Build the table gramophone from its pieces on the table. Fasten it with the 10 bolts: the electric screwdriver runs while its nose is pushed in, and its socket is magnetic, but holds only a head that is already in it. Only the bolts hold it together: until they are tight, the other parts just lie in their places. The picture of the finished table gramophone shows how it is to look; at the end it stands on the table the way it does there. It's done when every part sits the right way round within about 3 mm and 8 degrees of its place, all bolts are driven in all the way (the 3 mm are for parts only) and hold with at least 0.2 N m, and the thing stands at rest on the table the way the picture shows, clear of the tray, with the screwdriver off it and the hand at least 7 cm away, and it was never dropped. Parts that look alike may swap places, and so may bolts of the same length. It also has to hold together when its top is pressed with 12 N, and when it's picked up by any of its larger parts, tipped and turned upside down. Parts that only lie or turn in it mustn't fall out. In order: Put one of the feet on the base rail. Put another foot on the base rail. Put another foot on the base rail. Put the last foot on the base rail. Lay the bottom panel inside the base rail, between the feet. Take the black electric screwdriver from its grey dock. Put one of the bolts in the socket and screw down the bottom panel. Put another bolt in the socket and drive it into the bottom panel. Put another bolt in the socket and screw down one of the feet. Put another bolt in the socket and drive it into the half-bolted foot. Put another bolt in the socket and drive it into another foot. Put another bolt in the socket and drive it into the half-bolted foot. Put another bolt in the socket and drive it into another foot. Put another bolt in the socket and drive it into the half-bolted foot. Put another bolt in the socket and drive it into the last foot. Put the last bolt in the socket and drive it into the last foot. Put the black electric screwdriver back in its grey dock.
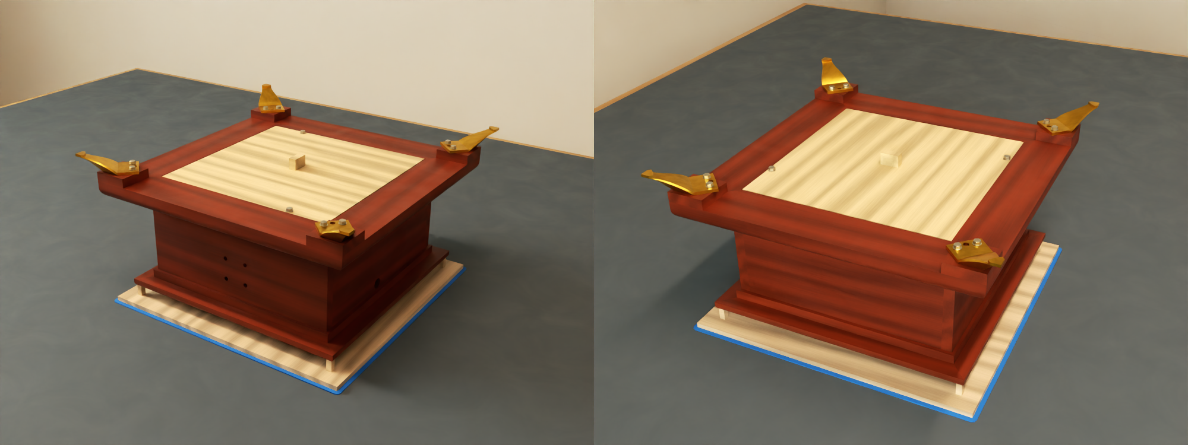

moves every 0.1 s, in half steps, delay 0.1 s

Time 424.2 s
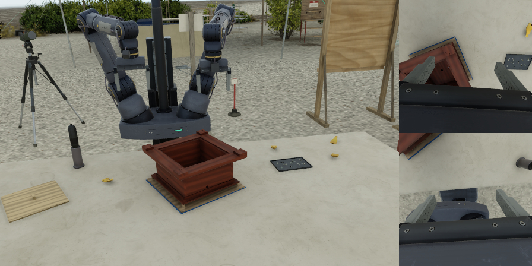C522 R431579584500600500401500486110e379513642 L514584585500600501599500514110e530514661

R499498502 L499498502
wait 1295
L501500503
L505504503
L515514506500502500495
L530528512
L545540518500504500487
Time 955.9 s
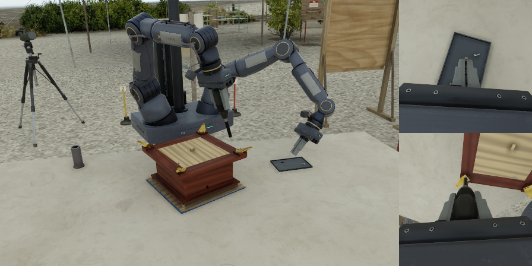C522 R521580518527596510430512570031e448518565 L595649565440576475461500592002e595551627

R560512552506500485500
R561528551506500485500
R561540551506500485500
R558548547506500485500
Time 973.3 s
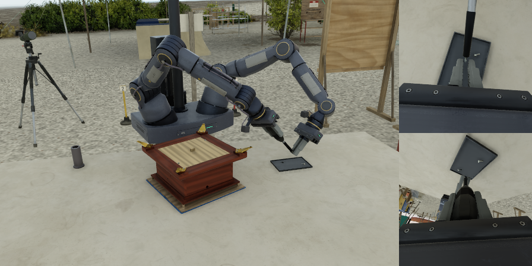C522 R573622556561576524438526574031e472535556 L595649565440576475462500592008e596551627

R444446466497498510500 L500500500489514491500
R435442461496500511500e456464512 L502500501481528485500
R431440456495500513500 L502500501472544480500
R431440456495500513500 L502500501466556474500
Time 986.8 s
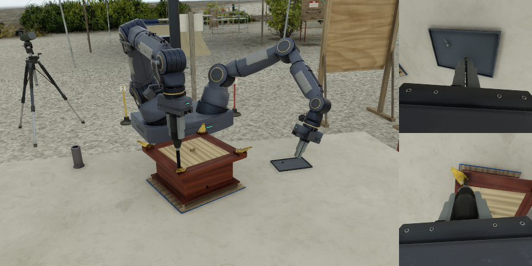C522 R480595491501600500428501569031e442523558 L599652564462591485589541520002e598551631

L492492502529426526500
L492492502529426526500
R497508501 L490494501531428527500
L492494502533430528500
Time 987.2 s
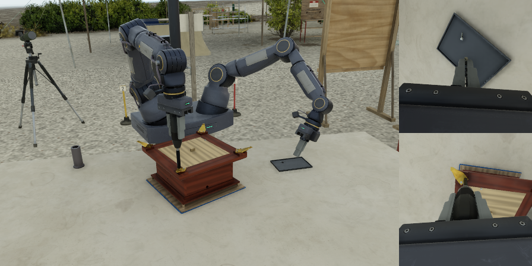C522 R480595491500600499428501569031e442522558 L598651564453587482555544571002e597551630

L491494504534428529500
R497510501 L492494502534430529500
L492492502537432528500
L493492501539436529500
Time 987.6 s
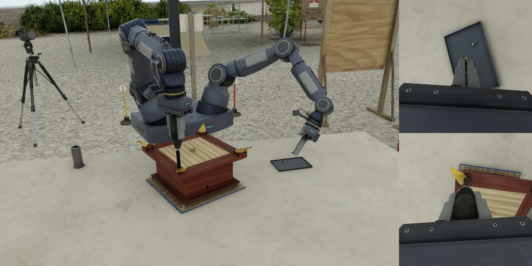C522 R480595491501600499428501569031e442522558 L596650565446581478502527596002e596551629

L493494501535442527500
R497510501 L492496502530452524500
L495496502521466516500
L497496501511480509500
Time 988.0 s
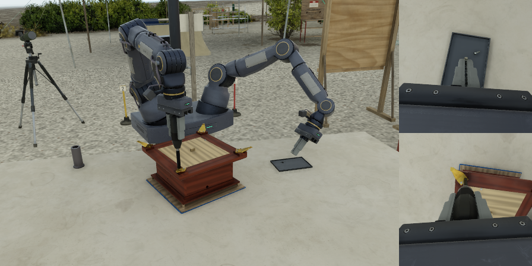C522 R480595491501600499428501569031e442522558 L595649565440576475465503594002e596551627

L499498502505492503500
L499498502
hold
hold
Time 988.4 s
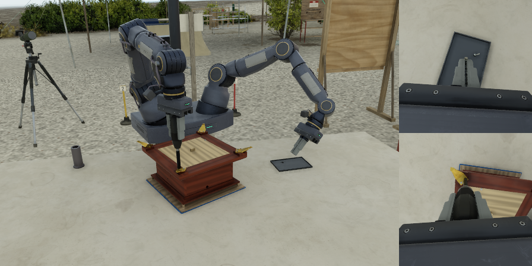C522 R480595491501600499428501569031e442523558 L595649565440576475461500592002e595551627

L497498501500500500500
R497510501
hold
hold
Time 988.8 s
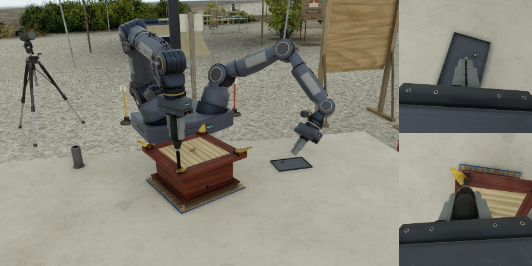C522 R480595491501600499428501569031e442523558 L595649565440576475461500592002e595551627

hold
hold
hold
hold
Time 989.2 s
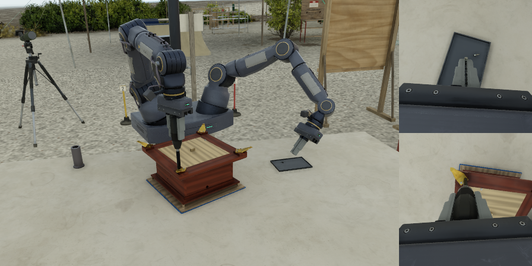C522 R480595491501600500428501569031e442523558 L595649565440576475461500592002e595551627

hold
hold
hold
hold
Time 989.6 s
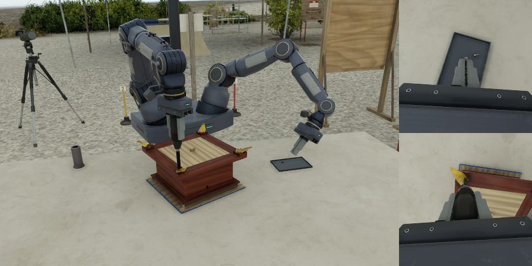C522 R480595491501600499428501569031e442523558 L595649565440576475461500592002e595551627

hold
hold
hold
hold
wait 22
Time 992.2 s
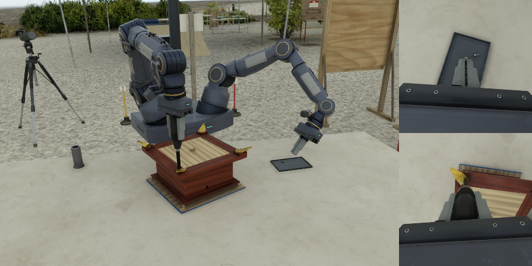C522 R480595491501600499428501569031e442523558 L595649565440576475461500592002e595551627

hold
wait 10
R497506501
R497502501
R499490502
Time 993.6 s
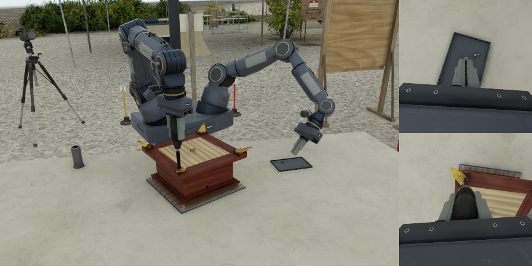C522 R480595491501600500428501569031e442522558 L595649565440576475461500592002e595551627

R500476504
R509464512499500497500
R522454522501500494500
R541460533505500491500
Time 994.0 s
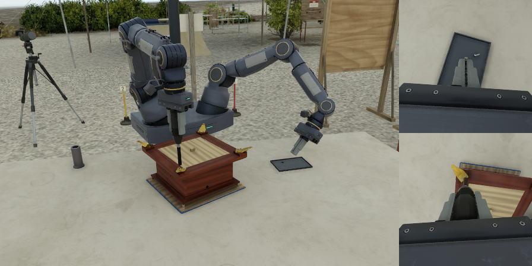C522 R482589493502600500428502569031e442521560 L595649565440576475461500592002e595551627

R555470540506500490500
R565476548505500487500
R565480551506500485500
R567478552506500485500 L499498502
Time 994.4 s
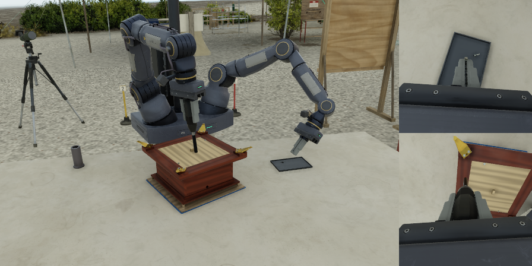C522 R495584502511599504428505569031e444518563 L595649565440576475461500592002e595551627

R571478554506500485500
R572480555506500485500
R572486555506500485500
R572488552506500485500
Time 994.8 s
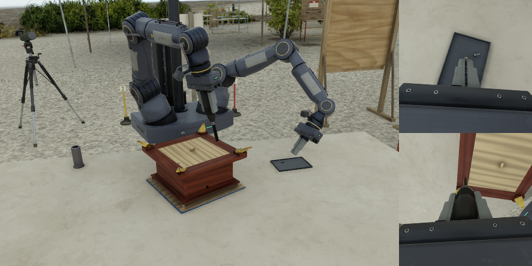C522 R511581513522597508429510570031e446517566 L595649565440576475461500592002e595551627

R571490554506500485500e509502500
R567500552506500485500
R565514548506500485500
R565528548506500485500
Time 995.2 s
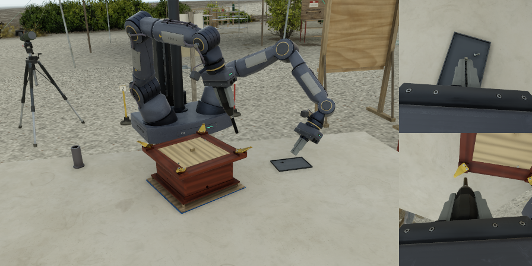C522 R526581524532594513430514570031e448517566 L595649565440576475461500592002e595551627

R565540548506500485500
R559548545506500485500
R560554548507500483500
R561552546505500482500
